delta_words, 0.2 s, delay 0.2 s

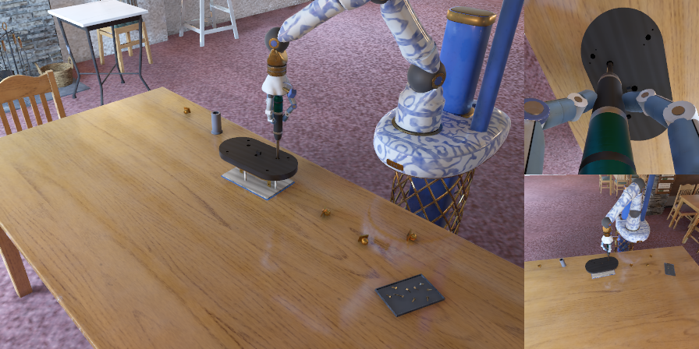R 46 682 1399, 1 100 -1, -100 1 1, 21, tips 0 -24 145, 16 9 145, -12 7 146. Base. Camera 933, 0 54 84, 100 0 0

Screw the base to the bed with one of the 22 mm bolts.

R down 6 tipaway 0 close 15t502532481i470471468m520487486
